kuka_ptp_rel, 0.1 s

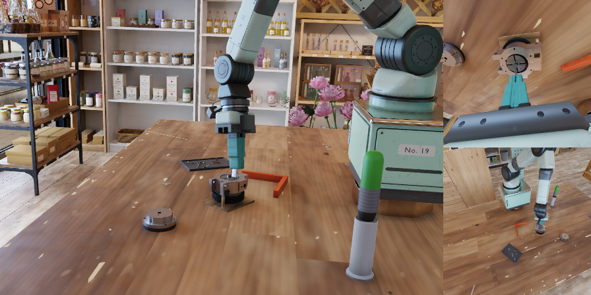R joints -23 46 -18 119 -121 -34 -10, 388 90 103, -9 26 -96, -56 -81 -17, 1. Camera 312 1167 430, 10 -96 -26, -99 -11 3

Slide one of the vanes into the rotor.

PTP_REL {A1 0.23, A2 0.25, A3 0.04, A4 -0.16, A5 0.10, A6 -0.19, A7 0.01}
GRIP(0.5)
